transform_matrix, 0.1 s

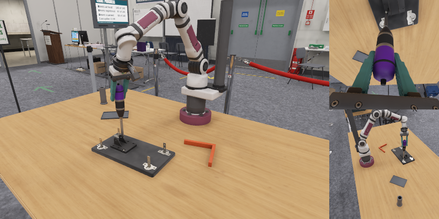R 413 -122 972, -10 -40 -91, 97 -25 0, 36. Camera 907 503 1232, -73 -57 -38, -62 79 0
matrix: 0.232 0.967 -0.101 0.413 0.880 -0.253 -0.401 -0.122 -0.414 0.004 -0.910 0.972; gripper: 0.036

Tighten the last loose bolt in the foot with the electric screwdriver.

matrix: 0.230 0.968 -0.102 0.413 0.881 -0.252 -0.400 -0.121 -0.413 0.003 -0.911 0.968; gripper: 0.026
